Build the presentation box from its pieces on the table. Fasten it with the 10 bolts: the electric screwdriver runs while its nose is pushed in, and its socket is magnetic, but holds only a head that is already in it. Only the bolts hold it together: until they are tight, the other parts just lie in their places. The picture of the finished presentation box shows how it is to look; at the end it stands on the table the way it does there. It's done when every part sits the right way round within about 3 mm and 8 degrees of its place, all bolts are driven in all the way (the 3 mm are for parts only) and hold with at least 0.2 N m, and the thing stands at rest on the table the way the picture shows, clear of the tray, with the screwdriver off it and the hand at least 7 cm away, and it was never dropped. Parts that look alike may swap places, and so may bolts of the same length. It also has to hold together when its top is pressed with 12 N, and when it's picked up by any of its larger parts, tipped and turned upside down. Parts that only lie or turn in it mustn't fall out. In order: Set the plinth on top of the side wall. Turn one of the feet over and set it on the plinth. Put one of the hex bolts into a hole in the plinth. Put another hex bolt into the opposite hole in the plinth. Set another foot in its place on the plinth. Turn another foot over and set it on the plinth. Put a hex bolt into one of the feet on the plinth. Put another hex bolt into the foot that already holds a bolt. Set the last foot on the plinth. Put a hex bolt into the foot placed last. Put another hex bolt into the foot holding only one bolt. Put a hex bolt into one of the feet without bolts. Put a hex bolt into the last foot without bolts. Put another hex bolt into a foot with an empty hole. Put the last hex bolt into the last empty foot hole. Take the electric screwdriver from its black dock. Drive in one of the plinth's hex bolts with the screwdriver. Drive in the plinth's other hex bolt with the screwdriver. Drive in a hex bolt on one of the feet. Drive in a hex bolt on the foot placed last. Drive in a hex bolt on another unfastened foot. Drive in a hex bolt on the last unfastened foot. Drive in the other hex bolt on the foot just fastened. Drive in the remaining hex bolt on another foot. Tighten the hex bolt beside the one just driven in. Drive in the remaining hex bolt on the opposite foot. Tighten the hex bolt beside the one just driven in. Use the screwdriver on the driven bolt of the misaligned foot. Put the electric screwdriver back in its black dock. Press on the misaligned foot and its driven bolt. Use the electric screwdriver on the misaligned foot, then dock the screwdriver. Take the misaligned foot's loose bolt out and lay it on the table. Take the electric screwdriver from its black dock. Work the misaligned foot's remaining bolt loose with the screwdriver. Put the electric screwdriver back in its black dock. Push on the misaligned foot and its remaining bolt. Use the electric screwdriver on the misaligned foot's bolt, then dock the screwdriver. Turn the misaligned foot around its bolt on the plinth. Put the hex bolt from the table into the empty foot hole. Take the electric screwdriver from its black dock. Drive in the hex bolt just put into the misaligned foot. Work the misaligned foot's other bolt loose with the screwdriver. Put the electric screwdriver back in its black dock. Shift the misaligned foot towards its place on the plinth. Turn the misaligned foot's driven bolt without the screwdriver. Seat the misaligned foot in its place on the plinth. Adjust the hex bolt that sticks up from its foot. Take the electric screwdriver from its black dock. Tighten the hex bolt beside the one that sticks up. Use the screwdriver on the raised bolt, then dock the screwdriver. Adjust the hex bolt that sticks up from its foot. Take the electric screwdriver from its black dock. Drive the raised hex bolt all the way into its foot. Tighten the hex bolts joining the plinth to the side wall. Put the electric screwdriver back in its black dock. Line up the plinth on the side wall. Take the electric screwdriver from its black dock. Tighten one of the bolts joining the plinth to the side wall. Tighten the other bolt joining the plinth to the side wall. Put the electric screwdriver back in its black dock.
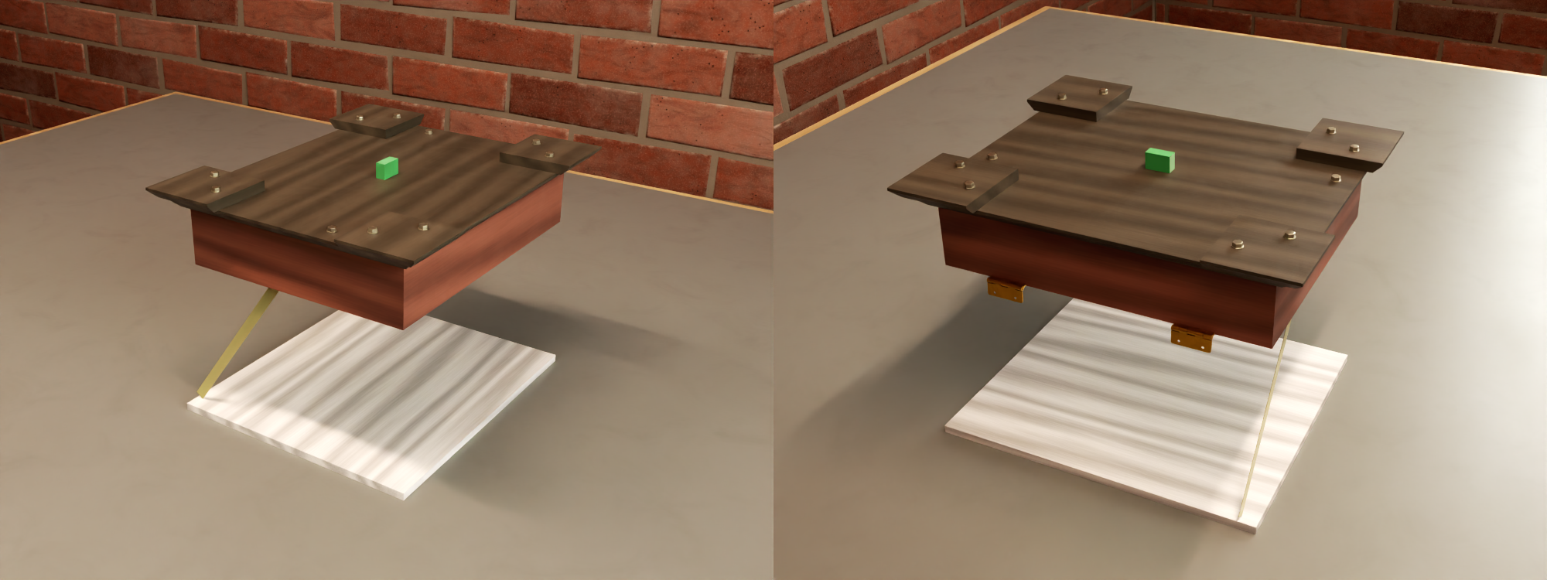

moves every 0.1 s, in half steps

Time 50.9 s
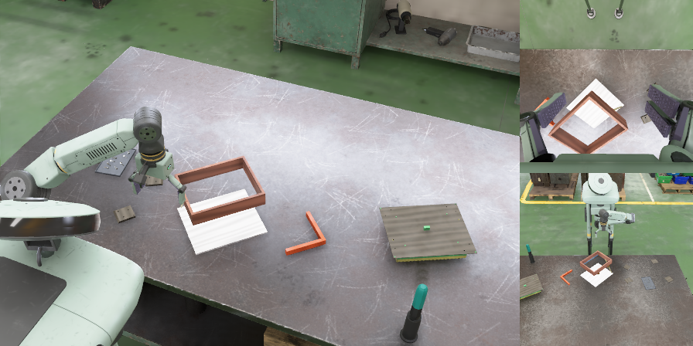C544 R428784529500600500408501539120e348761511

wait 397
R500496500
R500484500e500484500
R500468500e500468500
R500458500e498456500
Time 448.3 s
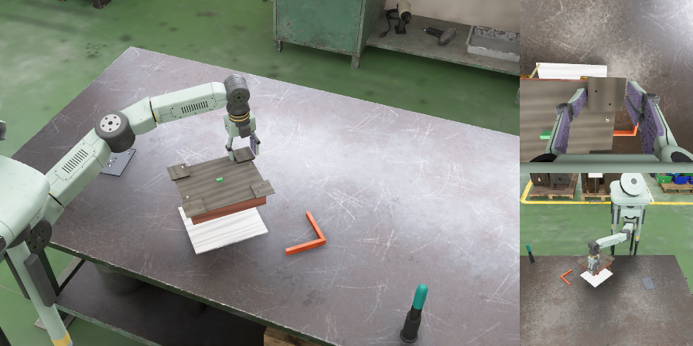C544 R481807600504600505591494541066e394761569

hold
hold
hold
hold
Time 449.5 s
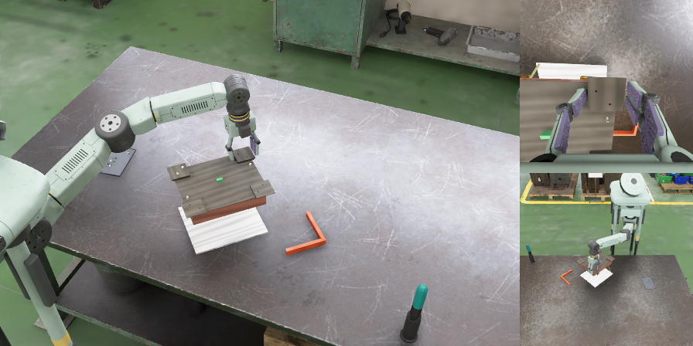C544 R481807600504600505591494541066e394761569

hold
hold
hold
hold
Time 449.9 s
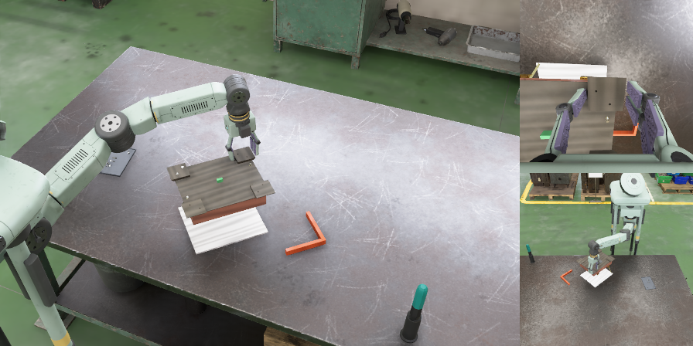C544 R481807600504600505591494541066e394761569

hold
hold
hold
hold
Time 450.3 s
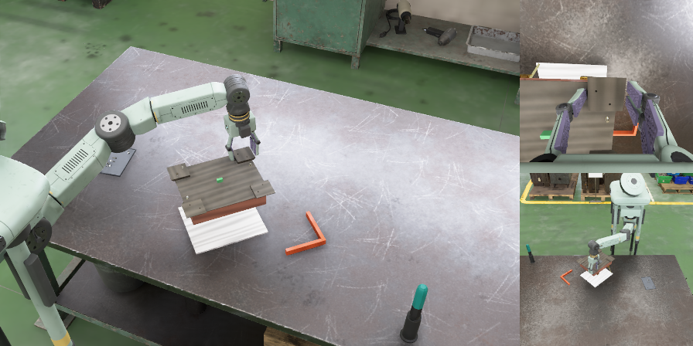C544 R481807600504600505591494541066e394761569

hold
hold
hold
hold
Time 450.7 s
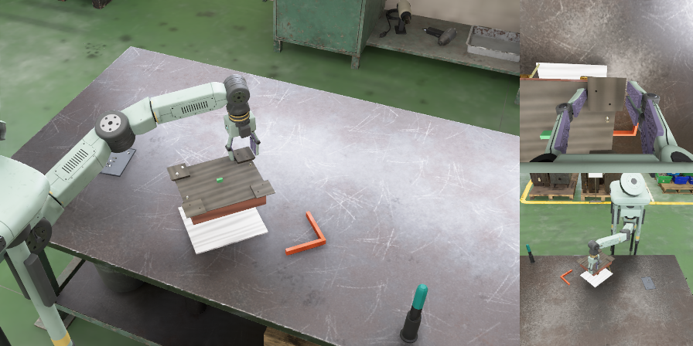C544 R481807600504600505591494541066e394761569

R502500500
R502492500
R498480500
R492466503
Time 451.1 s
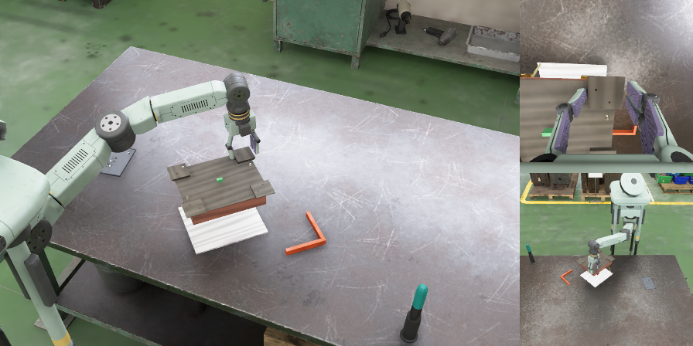C544 R481805600504600505591494541066e394761569

R481462509500500500460
R463464521500500500460
R443474532500500500460
R426486541498498500460
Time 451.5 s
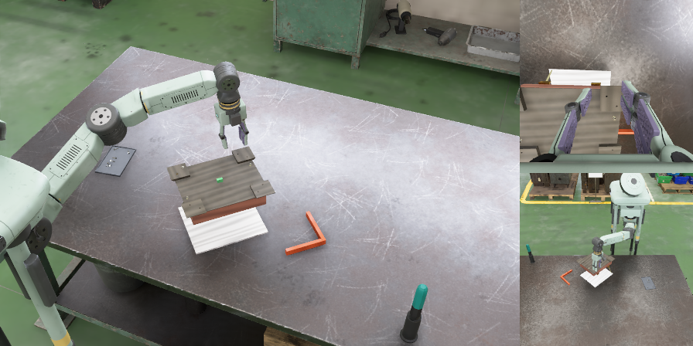C544 R472798604504600505591494540044e388757571

R414498545498498500460
R411508548498498500460
R409516548
R411526548496500503500
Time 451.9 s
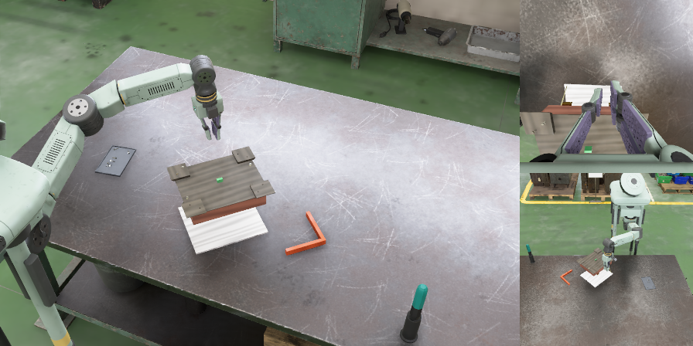C544 R454800614504600505591494542008e370755580

R410538546496498503500
R414546545
R414550545
R416550545498498502500
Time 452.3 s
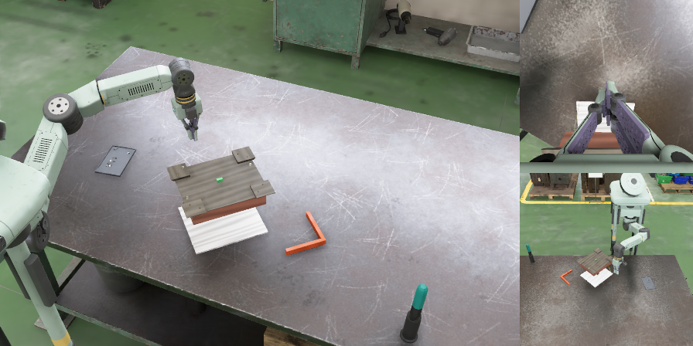C544 R436810624503600503590496543000e354758585

R418550542
R416550545
R414550545498498500500
R415552547
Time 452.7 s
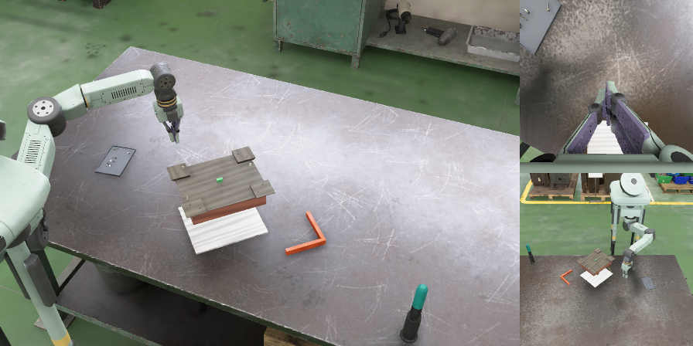C544 R419820633503600502590497544000e340763588

R416550545498498502500
R418550544
R418550544
R418552544498498500500
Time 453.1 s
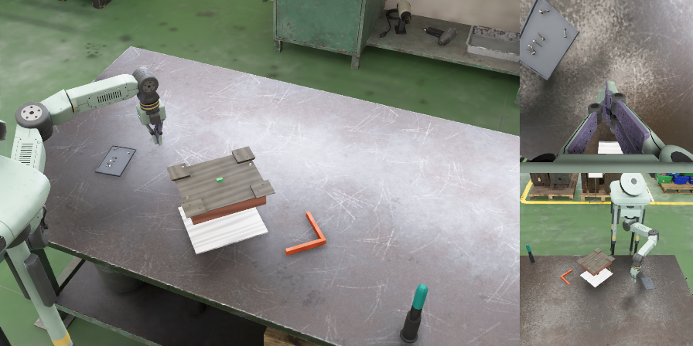C544 R402830643502600502589498545000e329768588

R418552542
R418552542498498502500
R420550542
R427548537
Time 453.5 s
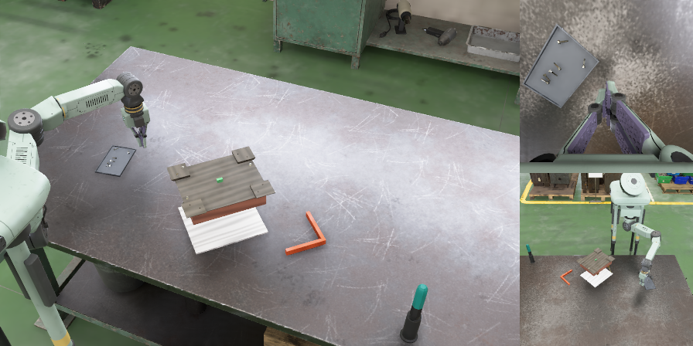C544 R386841652501600500589499546000e321774588

R440544531
R459536521500498502500
R476528514
R491518506500500500500
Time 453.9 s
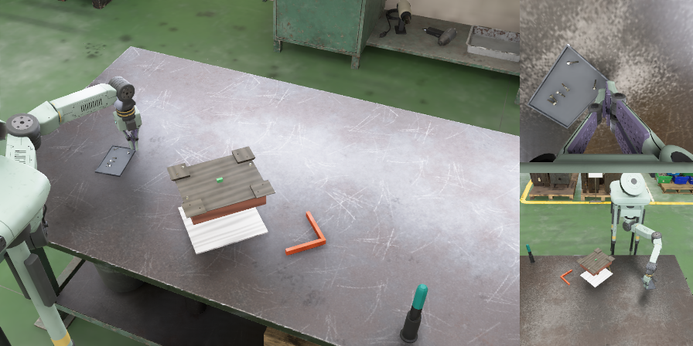C544 R378848656500600500589500546000e318778588

R498510502
R500504500
hold
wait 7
R500502500
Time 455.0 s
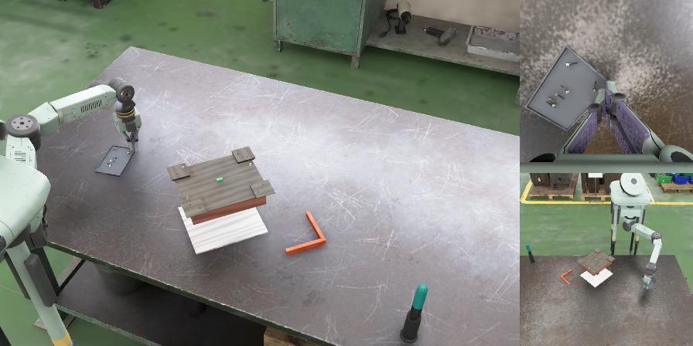C544 R378849656501600500589499546000e318779588

R498506500
R498512500
R496514499
R493510497
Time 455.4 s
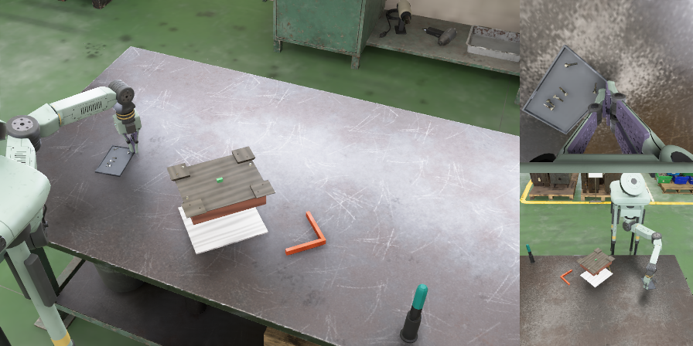C544 R377851656501600500589500546000e318780588

R489506494
R486502492
R485500493
R482500491
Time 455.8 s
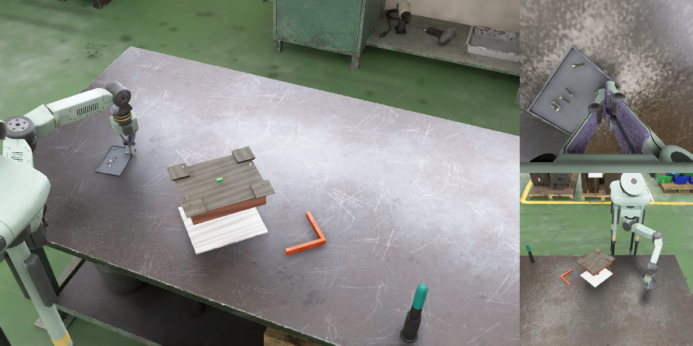C544 R375852654501600500589499546000e315780587

R484498491
R487492494
R493484497500500500540
R498476500
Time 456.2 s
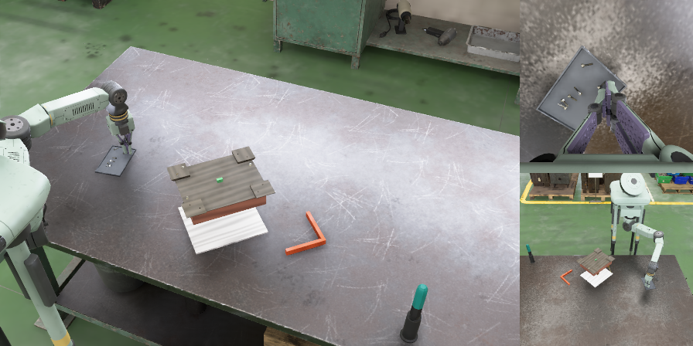C544 R372849653501600500589499546002e312778586

R502472502
R504476501
R504486501
hold
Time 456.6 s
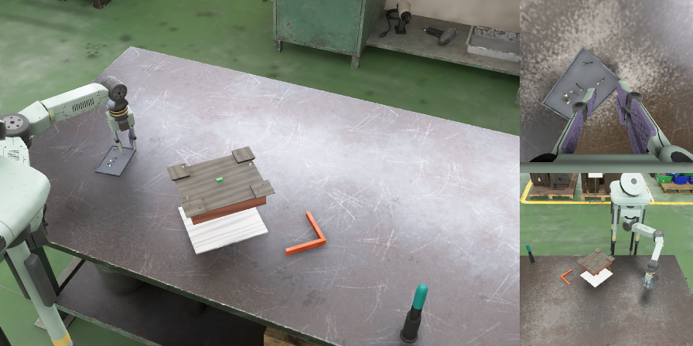C544 R373845653501600500589499546038e312776586

R500498500
hold
hold
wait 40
R500500500500502500472
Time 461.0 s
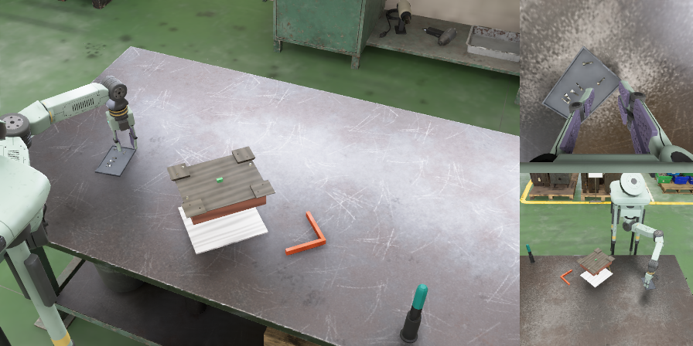C544 R373845653501600500589499546040e312776586

R500500500500508500500
R500500500500518500500
R500500500500532500500
R498500500500546500500
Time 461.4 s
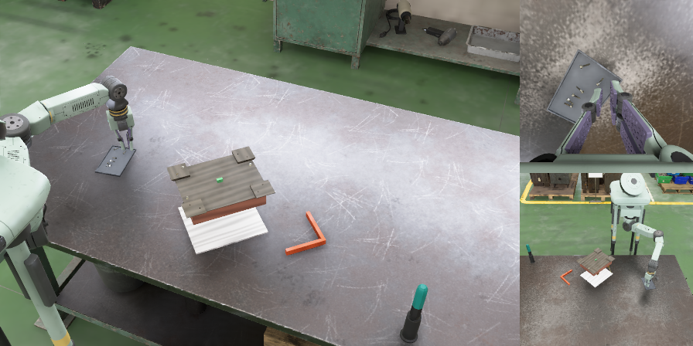C544 R373845653501600500594499535012e312776586

R498500498500558500500
R498500498500566500500
R498500498500568502500
R498500498500570502500
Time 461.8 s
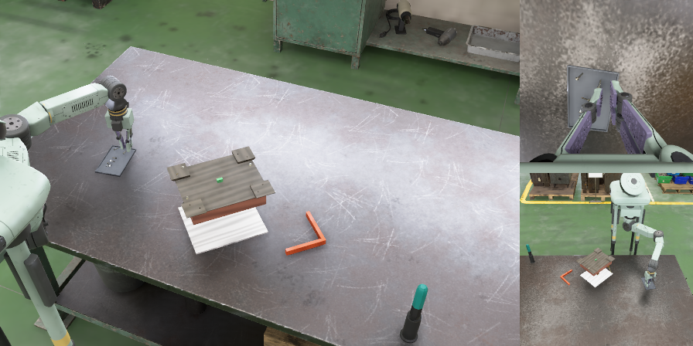C544 R372845653500600500599500484012e312777586

R498502498500570500500
R496502499500570500500
R496500499500570500500
R498500498500570500500
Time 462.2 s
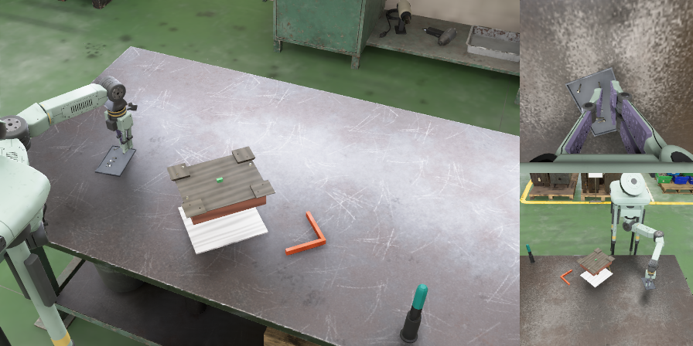C544 R372845653500600500579500439012e311778586

R498500498500570500500
R498500498500570500500
R496500499500570500500
R496500499500570500500
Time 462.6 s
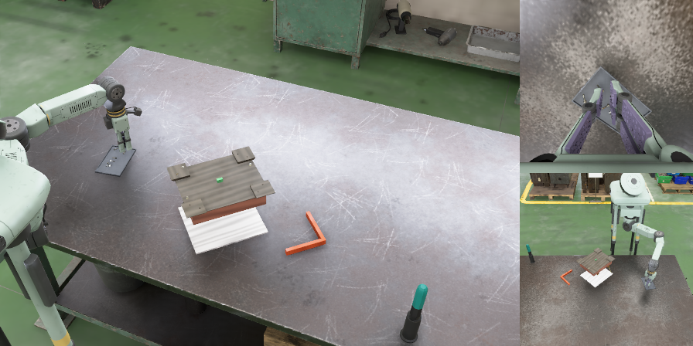C544 R371845652501600500540500409012e310779585

R496500499500570500500
R498500498500570500500
R498502498500570502500
R498500498500570502500
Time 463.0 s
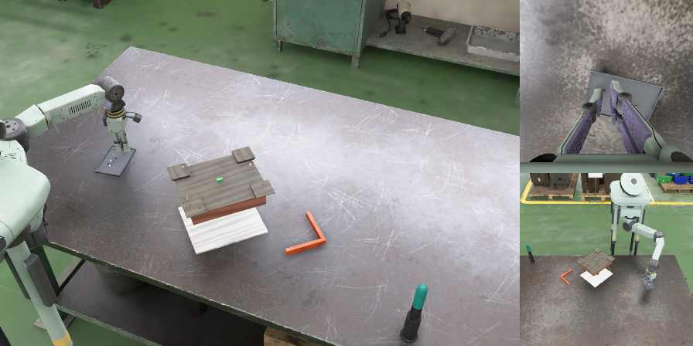C544 R370846652500600500491500400012e309780585

R498500498500570500500
R496500499500570500500
R496502499500572500500
R498500498500572500500
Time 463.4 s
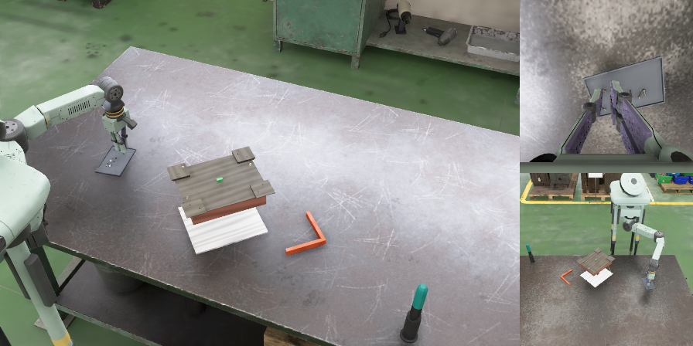C544 R370846651500600500445500417012e308780585

R498500498500570500500
R498500498500570500500
R498500498500570500500
R498500498500570500500
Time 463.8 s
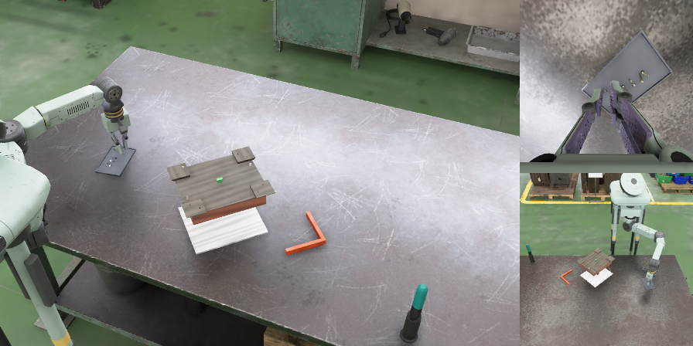C544 R369845651501600500411501454012e308781585

R498502498500566500500
R498502498500562500500
R498504500500552500500
R498506500500540500500
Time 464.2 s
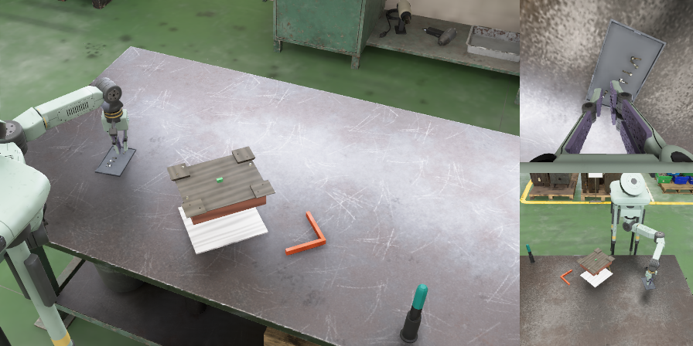C544 R369846651501600500400501493012e307782585

R498506500500522500500
R500506498500510500500
hold
R500502500
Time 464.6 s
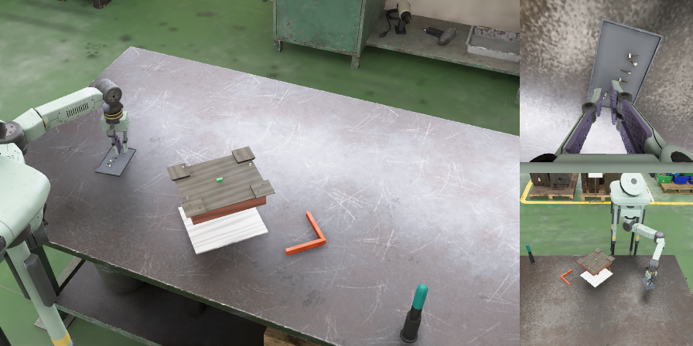C544 R369847651501600500400501501012e307783585

hold
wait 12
R500500500500500500503
R500504500500502500500
R500508500
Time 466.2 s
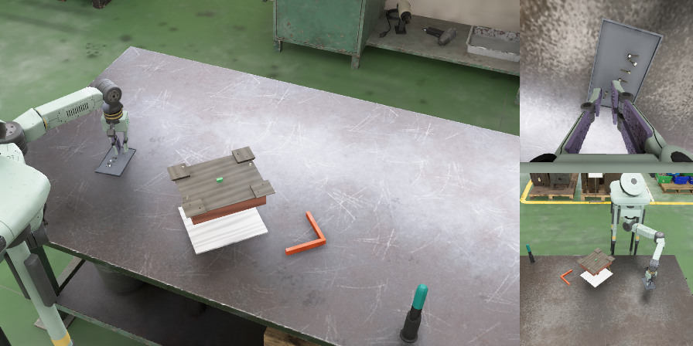C544 R368847651501600500400501501015e307783585

R500516500500504502495
R500520500
R500520500500504500500
R500514500
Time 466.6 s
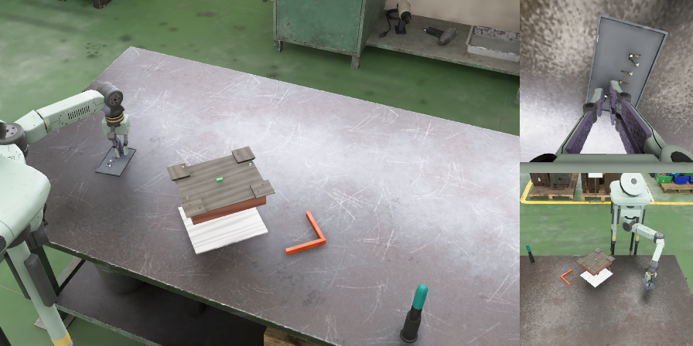C544 R369851651500600500400500503010e307784585

R498512500
R500510500
R500508500
R500504500
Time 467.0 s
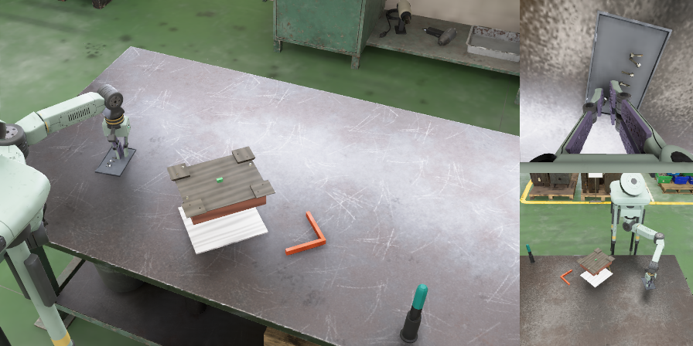C544 R368853651501600500400501504010e307785585

hold
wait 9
R500504500500500500495
R500504500500500500495
R500504500500500500495
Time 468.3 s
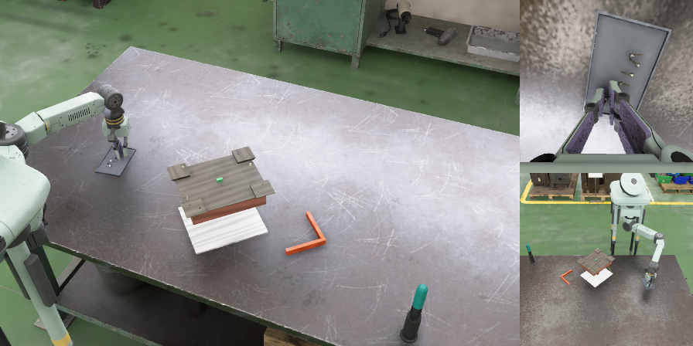C544 R368853651500600500400500504006e307785585

hold
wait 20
R502500500
R502492500
R506480497498498498500e502498500
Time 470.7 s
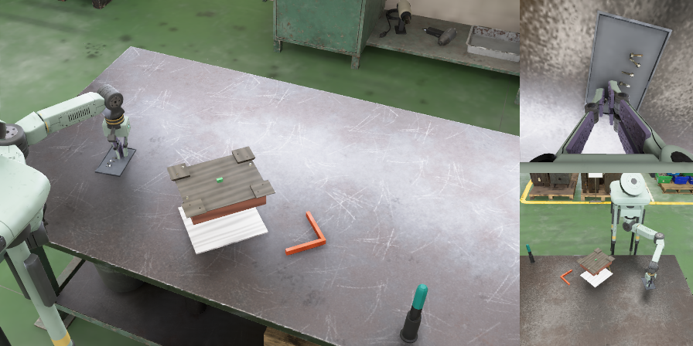C544 R368852651500600500400500504006e307785585

R511466494497496496500
R523456490497490492500
R540448483495480485500
R556448474490472479500
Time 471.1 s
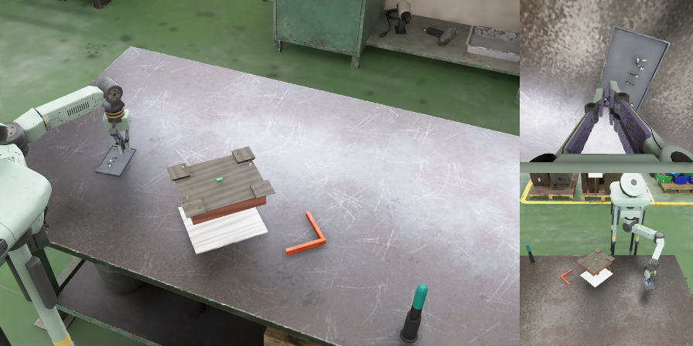C544 R373844649506600498400506496006e307783585

R572448467487466474500
R581448462485464472500
R585448461483462470500
R587448461480460469500
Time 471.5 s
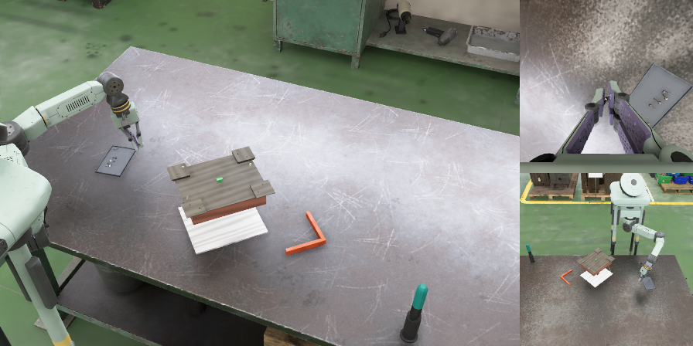C544 R389833641526596492408523469006e307783585

R585452461478462469500
R585452461477464470500
R585452461473464470500
R585450461471466473500
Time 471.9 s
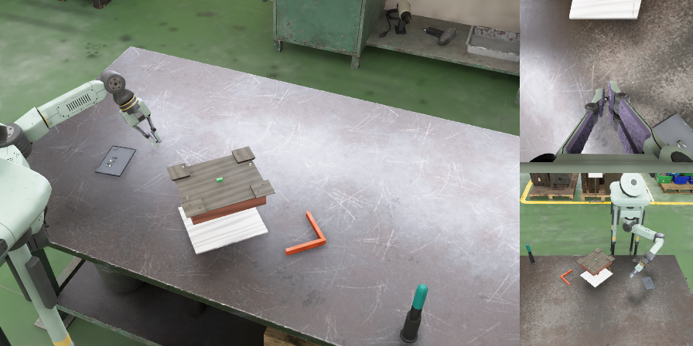C544 R407823633548587487426532441006e308785585

R585448463471468473500
R583450463469470473500
R583450461465470472500
R585448461463470472500
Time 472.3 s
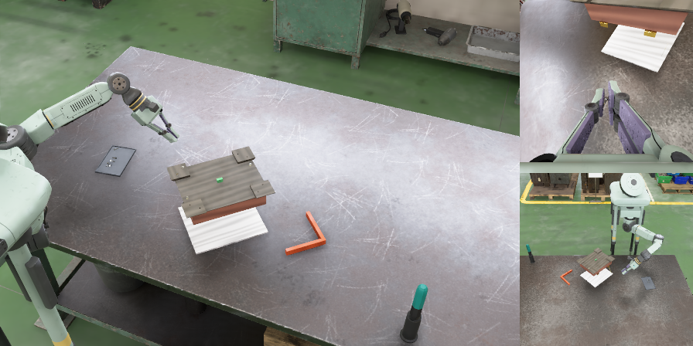C544 R424812625567572481447528420006e311788586

R587448461463472474500
R585450461461474474500
R584454459459476475500
R584462459459478475500
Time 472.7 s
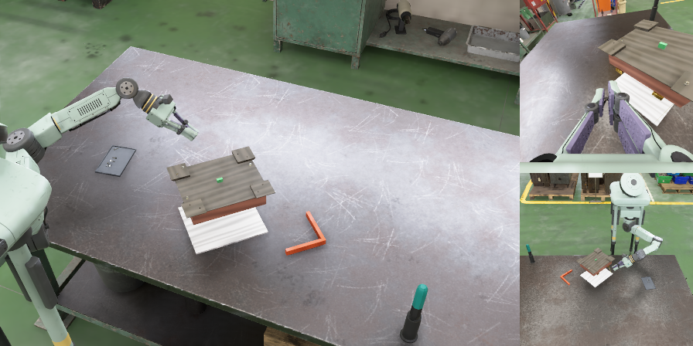C544 R442801617582553478468510406006e315792588

R586470459459482475500
R590480458457484475500
R592490456455486475500
R588498458455486477500
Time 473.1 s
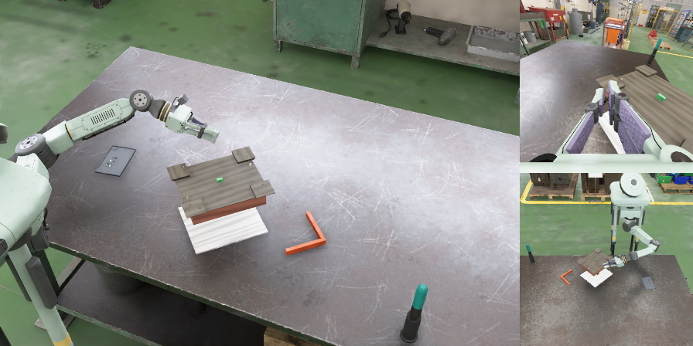C544 R460796608591532475479486403006e323800589

R577506464462490480500
R562512471471492483500
R539518481482496489500
R522518488489498494500
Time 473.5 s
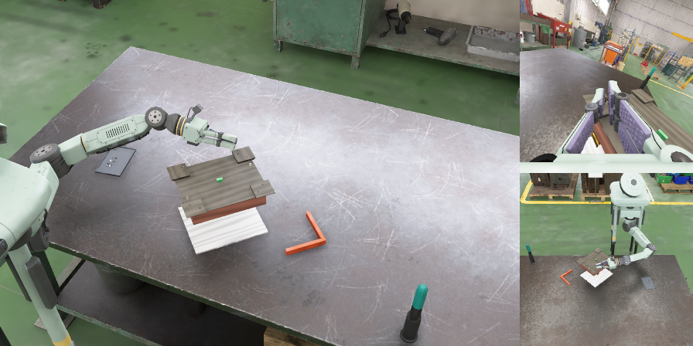C544 R473798601595516475481466408006e331809589

R510514496495498497500
hold
R500504500
hold
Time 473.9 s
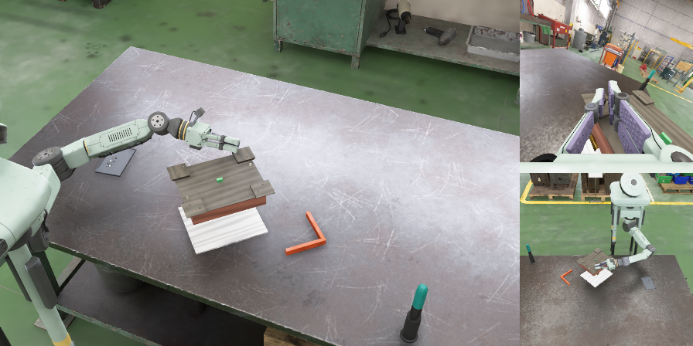C544 R474800601596514475482464408006e331811588

hold
hold
R500502500
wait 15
R500504500
R500506500498500500500
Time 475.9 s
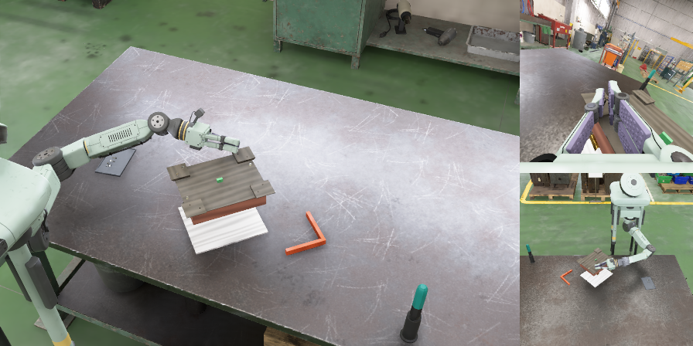C544 R474801601596514475482465408006e331812588

R502510500
R502510500498500500500
R502508500
R500506500
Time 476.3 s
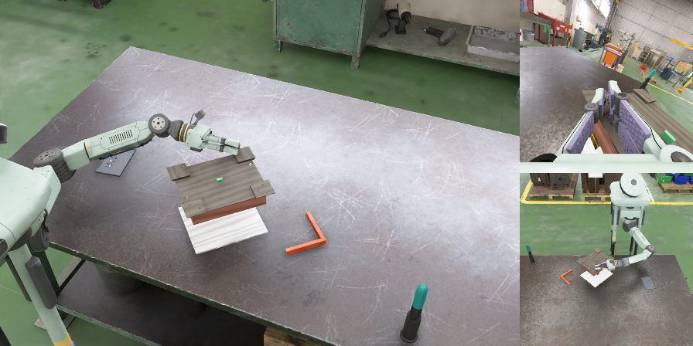C544 R474803601596514475482463409006e332813588

hold
R500504500
R500504500
hold
